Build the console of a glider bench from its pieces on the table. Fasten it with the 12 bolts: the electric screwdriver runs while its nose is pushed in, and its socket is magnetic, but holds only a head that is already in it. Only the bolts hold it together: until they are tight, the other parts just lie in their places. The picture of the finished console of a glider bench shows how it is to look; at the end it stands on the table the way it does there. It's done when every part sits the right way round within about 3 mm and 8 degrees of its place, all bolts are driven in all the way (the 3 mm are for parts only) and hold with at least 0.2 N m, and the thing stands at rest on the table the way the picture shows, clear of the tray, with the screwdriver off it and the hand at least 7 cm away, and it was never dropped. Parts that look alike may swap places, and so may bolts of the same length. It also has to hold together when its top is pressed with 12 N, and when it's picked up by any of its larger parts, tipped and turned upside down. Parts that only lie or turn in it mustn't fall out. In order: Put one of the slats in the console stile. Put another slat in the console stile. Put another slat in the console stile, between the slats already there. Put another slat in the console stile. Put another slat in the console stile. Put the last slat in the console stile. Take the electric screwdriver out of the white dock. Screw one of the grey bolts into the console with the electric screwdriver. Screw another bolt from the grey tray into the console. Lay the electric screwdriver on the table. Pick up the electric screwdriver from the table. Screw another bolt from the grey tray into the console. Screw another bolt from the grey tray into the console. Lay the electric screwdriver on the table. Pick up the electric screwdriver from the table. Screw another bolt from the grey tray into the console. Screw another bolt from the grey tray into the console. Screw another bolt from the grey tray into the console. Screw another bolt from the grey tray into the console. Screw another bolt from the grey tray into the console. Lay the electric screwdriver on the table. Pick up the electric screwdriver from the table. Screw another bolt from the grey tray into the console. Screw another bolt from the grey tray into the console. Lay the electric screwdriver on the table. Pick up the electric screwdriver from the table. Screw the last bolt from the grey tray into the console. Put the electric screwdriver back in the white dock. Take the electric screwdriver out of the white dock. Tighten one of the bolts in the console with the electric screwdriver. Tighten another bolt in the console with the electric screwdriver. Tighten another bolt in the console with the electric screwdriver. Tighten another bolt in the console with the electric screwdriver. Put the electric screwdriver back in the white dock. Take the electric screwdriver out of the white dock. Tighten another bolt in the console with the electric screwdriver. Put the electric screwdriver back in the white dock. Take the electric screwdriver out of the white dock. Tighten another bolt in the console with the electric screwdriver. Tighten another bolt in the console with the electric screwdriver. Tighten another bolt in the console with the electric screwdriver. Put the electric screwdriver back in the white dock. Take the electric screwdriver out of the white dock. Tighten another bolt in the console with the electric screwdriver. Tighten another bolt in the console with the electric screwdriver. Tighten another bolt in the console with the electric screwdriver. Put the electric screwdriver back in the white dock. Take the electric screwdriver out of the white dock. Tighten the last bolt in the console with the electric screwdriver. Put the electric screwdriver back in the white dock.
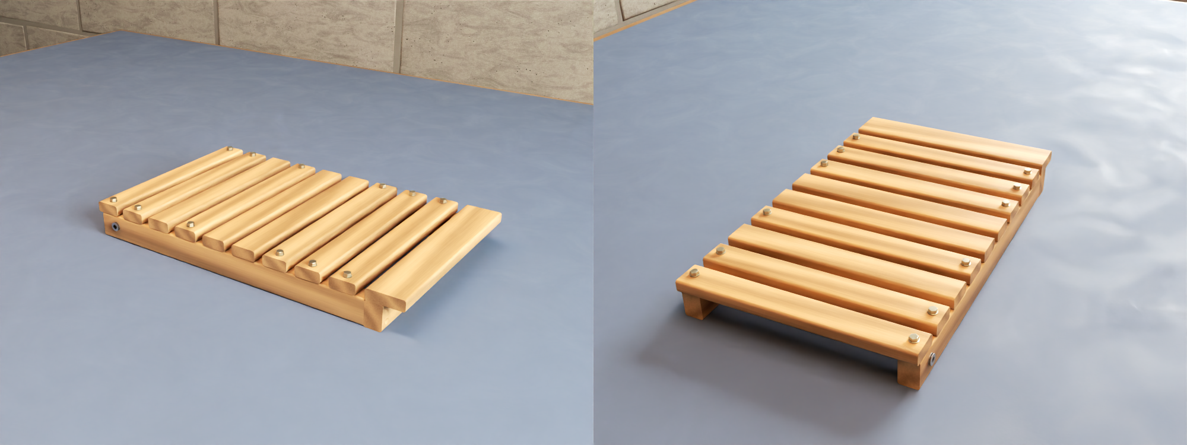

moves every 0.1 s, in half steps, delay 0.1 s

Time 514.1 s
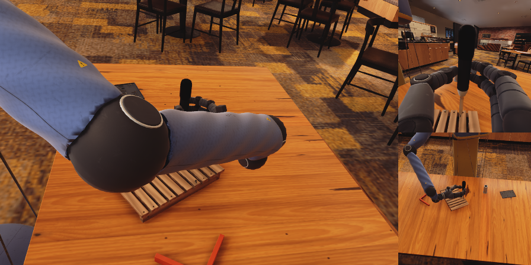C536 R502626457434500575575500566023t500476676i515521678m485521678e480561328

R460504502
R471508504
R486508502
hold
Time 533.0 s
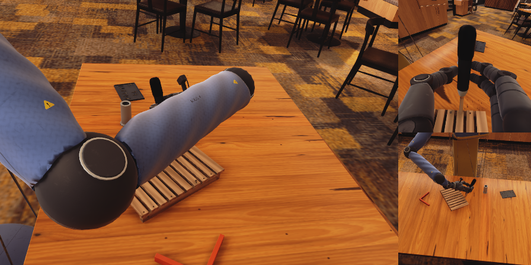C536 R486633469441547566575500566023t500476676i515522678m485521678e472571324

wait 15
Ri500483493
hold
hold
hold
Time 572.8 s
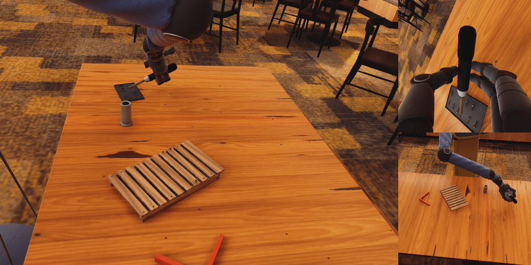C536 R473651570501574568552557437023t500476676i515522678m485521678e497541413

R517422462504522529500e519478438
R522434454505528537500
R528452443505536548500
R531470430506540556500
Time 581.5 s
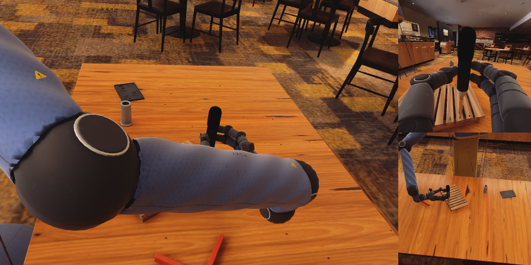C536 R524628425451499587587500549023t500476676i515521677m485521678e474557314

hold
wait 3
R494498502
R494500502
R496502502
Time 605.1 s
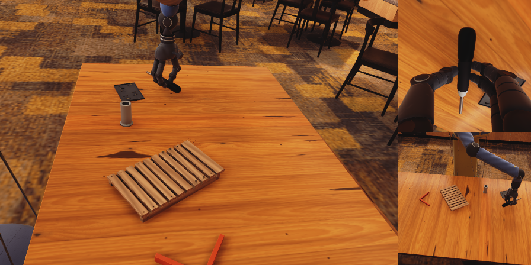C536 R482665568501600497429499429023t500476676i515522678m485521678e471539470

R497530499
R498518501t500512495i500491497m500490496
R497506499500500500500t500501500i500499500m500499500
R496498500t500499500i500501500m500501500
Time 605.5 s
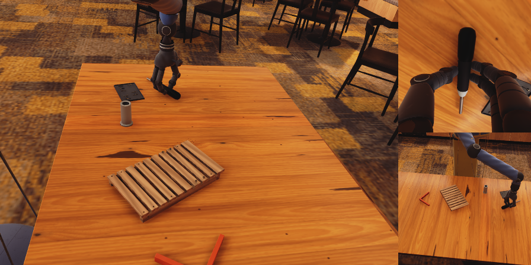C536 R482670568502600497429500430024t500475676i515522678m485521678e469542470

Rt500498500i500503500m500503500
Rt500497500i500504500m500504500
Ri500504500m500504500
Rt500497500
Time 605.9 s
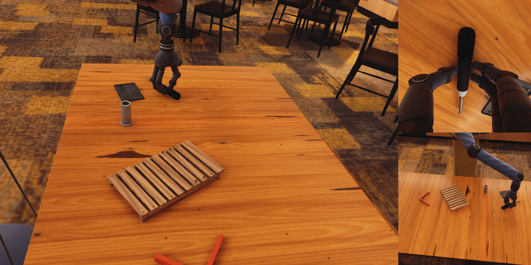C536 R482670568502600498429500430031t500472677i515525678m485524678e469542470

Rt500499500i500502500m500503500
hold
Ri500501500m500502500
Rt500495500i500506500m500506500
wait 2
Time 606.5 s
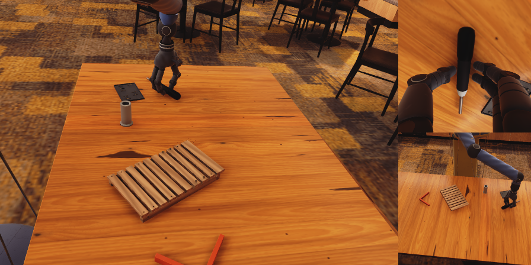C536 R482670568502600498429500430040t500468677i515530678m485530678e469542470

hold
hold
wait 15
R496500502
R497502503502502499500
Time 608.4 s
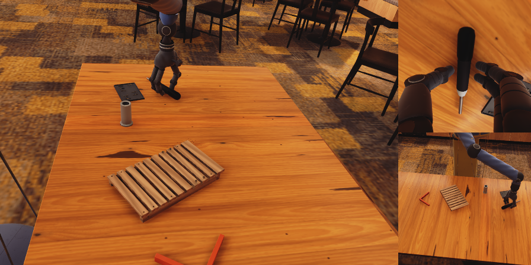C536 R482670568502600498429500430046t500465677i515533678m485533678e469542470

R497504503
R497506503500502500500
R495504504
hold
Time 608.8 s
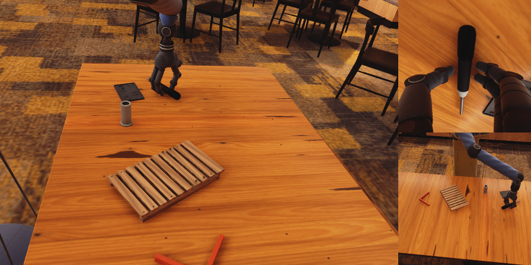C536 R482671568502600498428500431046t500465677i515533678m485533678e469543471

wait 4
Rt500503500i500497500m500497500
R496502502t500505500i500495500m500495500
R496500502
Rt500505500i500495500
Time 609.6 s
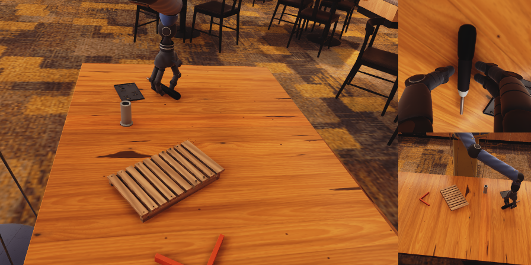C536 R482671569501600498428500431041t500468677i515530678m485532678e468543471

Rt500505500i500495500m500495500
Rt500505500i500495500
R499498498t500505500i500495500m500495500
Rt500505500i500495500m500495500
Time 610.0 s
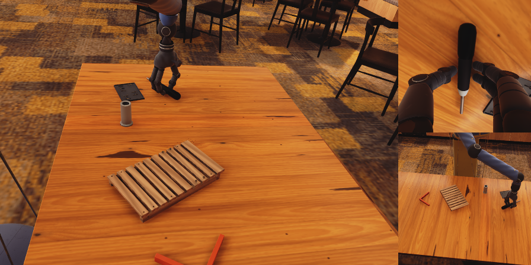C536 R481671569502600498428500431031t500473677i515525678m485529678e468543471

R500498500t500501500i500495500m500495500
Ri500500499m500495500
Ri500500499m500495500
Rt500505498i500496498m500498499
Rt500514495i500488497m500492497
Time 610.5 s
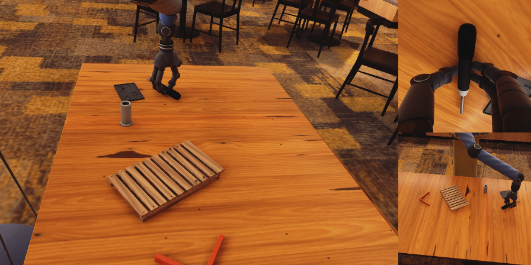C536 R482671569502600498428500431026t500475676i515524678m485524678e468543471

Rt500522492i500482495m500486495
Rt500523491i500480494m500483494
Ri500480493m500483494
hold
R497494499
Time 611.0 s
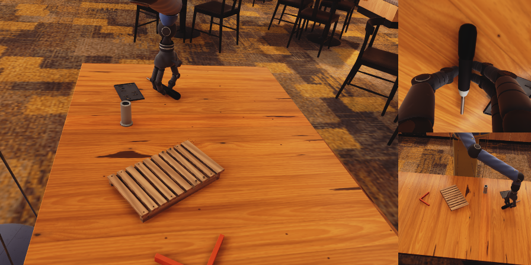C536 R482671569502600498428500431023t500477676i515523678m485523678e468543471

R497488499
R497480499
R497470499
R497462499
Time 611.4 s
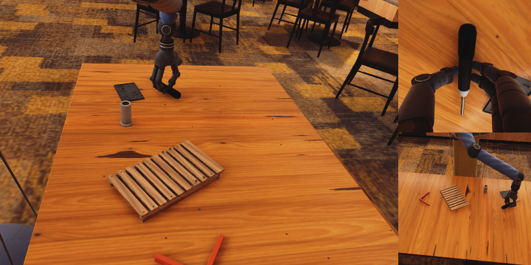C536 R482668569502600498428500431023t500477676i515523678m485523678e470541470

R496458500
R496462502
R498470501
R500480500
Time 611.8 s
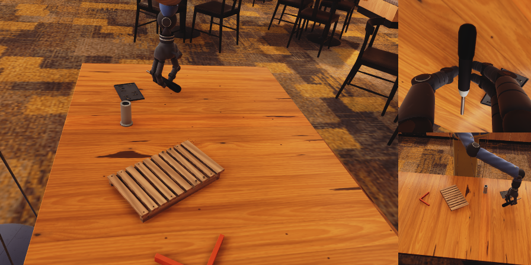C536 R482661569502600498428500431023t500477676i515523678m485523678e472538469

R498488501
hold
hold
R497494499
hold
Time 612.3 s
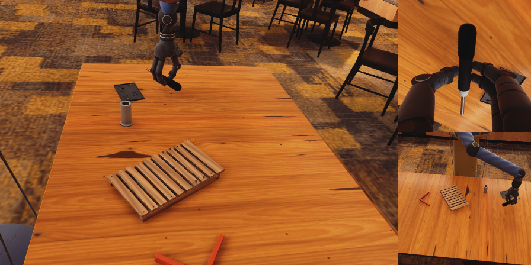C536 R482660569502600498428500431023t500477676i515523678m485523678e472536469

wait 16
Rm500482494
R497492499
R497474499
R497458499501492497500
R496462500508468492500
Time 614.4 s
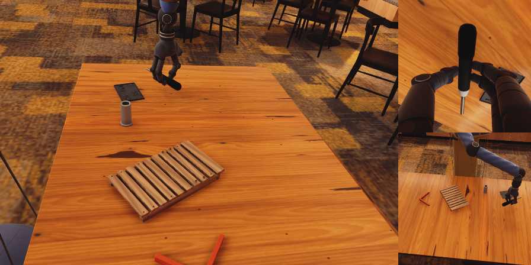C536 R482657569502600498428500430023t500477676i515523678m485523678e474533468

R491476499512446488500e532468469
R493482499512436486500
R491480499511434485500
R491478499511434480500
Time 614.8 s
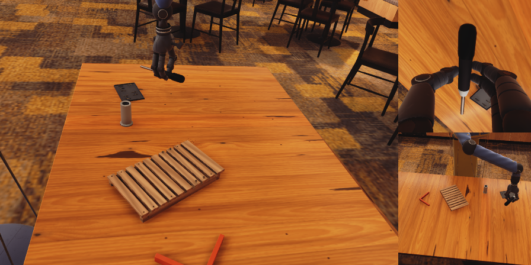C536 R481652569510599509462512408023t500477676i515523678m485523678e482526460

R489472500510434478500
R489468500507434475500
R489468500506436473500m500482493
R491480499504440474500
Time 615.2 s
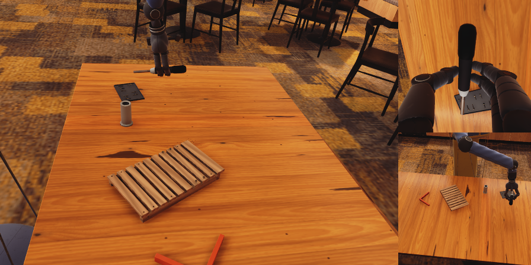C536 R479647569520595523515520403023t500477676i515523678m485523678e487515454

R491502499502448475500
R492536501502466484500e496508506
R494558501501484491500
R490550498
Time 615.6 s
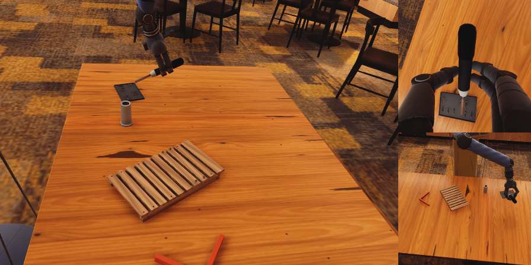C536 R479649569525592531547517413023t500477676i515523678m485523678e487513454

R490530496
R491512495
hold
hold
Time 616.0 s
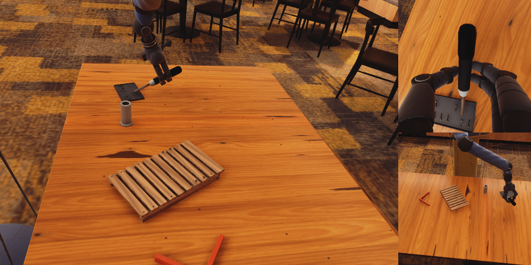C536 R477658569526591532549516414023t500477676i515523678m485523678e486518455

hold
hold
R496496502500498500500t500521492
hold
R497496499
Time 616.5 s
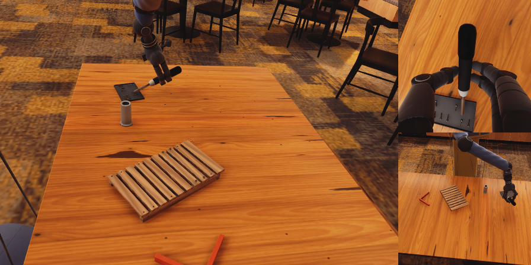C536 R477657569526591532549516415023t500477676i515523678m485523678e486518455

Rt500521491
hold
hold
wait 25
R490496496
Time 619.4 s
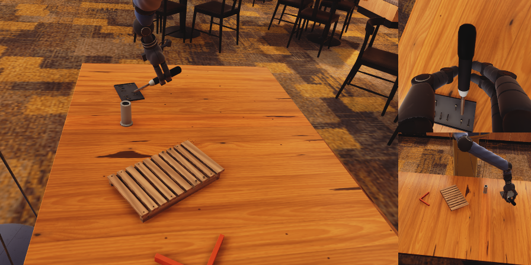C536 R477658569525591532549517415023t500477676i515522678m485523678e486518455

R478498490501502497500
R473502488
R476506490
R484504494
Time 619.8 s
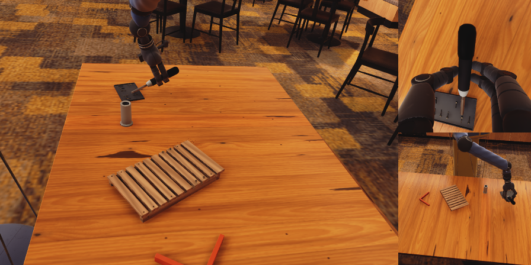C536 R474658567527591533549517414023t500477676i515522678m485523678e486519455

hold
hold
hold
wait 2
R496496500
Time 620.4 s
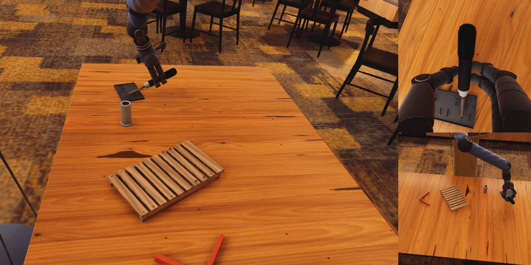C536 R472659566527591533549516414023t500477676i515522678m485523678e486519455

R490498496
R483498492
R483498492
R485496491500502500500
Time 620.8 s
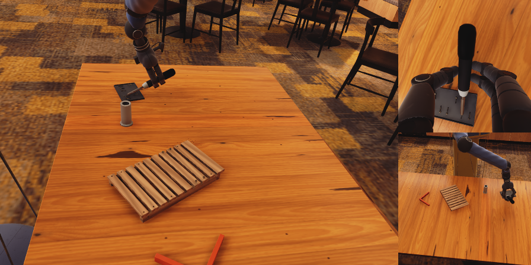C536 R470659565527591533549516414023t500477676i515522678m485523678e486520455

R492496491500506500500
R495498493500506500500
R496502495
R495502498
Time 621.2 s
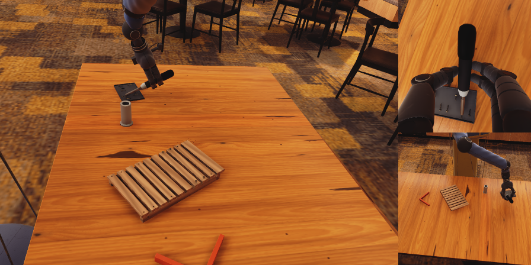C536 R469660563527591532546517413023t500477676i515522678m485523678e486520454

hold
R496496502
R496496502
hold
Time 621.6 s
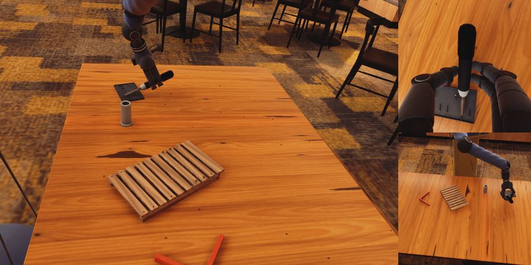C536 R469661563527591532546517413023t500477676i515522678m485522678e486521454

hold
R496496500
hold
hold
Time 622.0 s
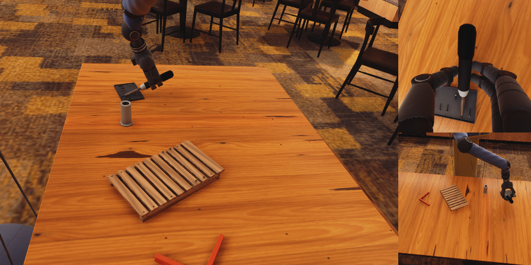C536 R468661563527591532546517413023t500477676i515522678m485522678e486521454

hold
hold
hold
hold
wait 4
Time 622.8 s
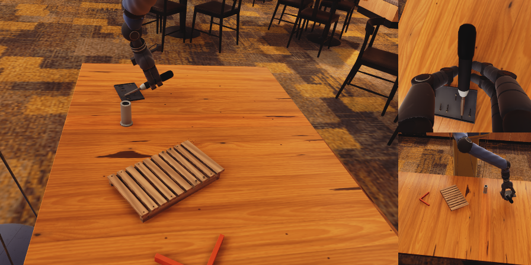C536 R468661563527591532546517413023t500477676i515522678m485522678e486521454

hold
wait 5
R501494502
R509492505
R521490508505498502500
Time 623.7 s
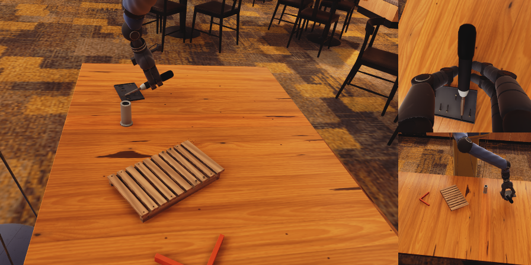C536 R469660564527591532546517413023t500477676i515522678m485522678e486521454

R526490511510496504500
R523488508513494505500
R515488505513494505500m500482493
hold
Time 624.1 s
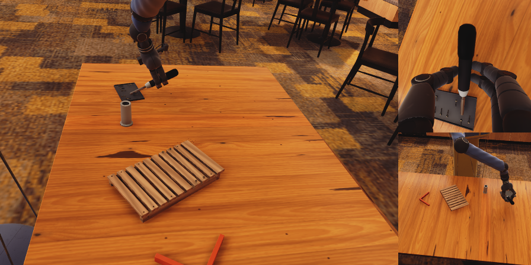C536 R474659566523589540548525416023t500477676i515522678m485522678e490521447

Rt500521492
R496496502502500499500
hold
hold
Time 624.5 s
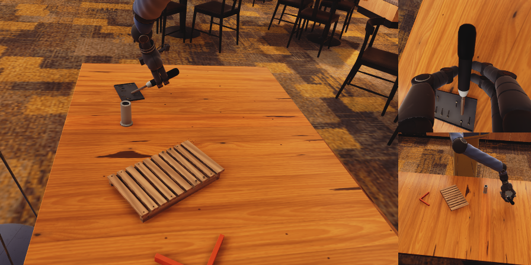C536 R475659566523588541549527417023t500477676i515522678m485522678e491521446

hold
hold
hold
hold
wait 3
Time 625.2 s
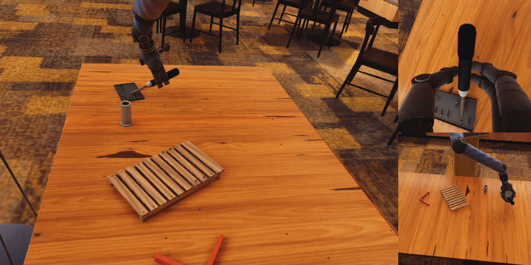C536 R475659566523588541549527417023t500477676i515522678m485522678e491521446

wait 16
R491494499500498500500
R478494500500492500500
R471496499500492500500
R472502495
R480504493
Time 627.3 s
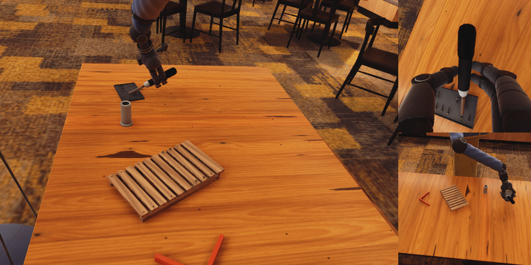C536 R471659565521588542552527419023t500477676i515522678m485522678e491521446

hold
hold
R498496501
hold
Ri500481493
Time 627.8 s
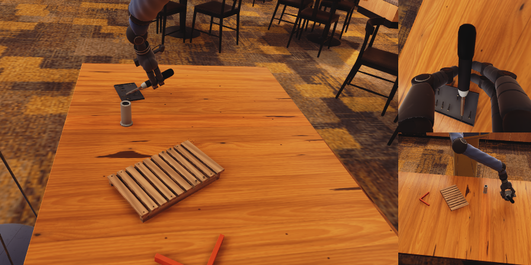C536 R469660565521588542552527419023t500477676i515522678m485522678e491521446

hold
R495496498
R492498497
R493500499
R493502499
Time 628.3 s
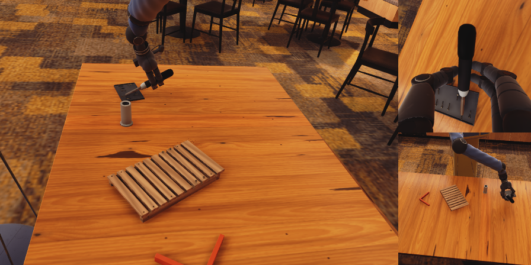C536 R469660564521588542552527419023t500477676i515522678m485522678e491522446

hold
hold
R496496500
R496496500
